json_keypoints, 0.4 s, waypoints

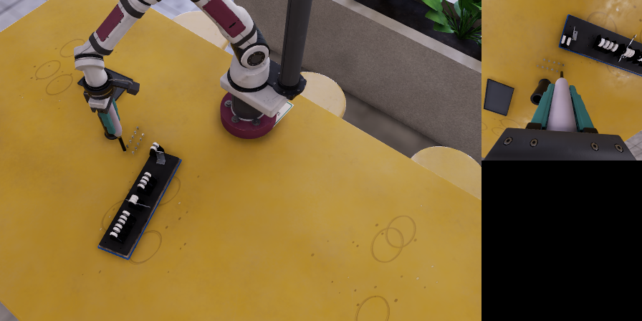R 325 -202 900, 1 -2 -100, 87 50 0, 29. Camera 673 495 1875, -41 -32 -85, -62 79 0
{"arm": {"points": [323.8, -200.2, 1020.0, 303.2, -214.3, 900.1, 346.1, -189.9, 900.0]}}

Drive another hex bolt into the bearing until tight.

{"arm": {"points": [323.8, -200.2, 1020.4, 315.0, -205.9, 900.4, 333.6, -198.6, 900.4]}}
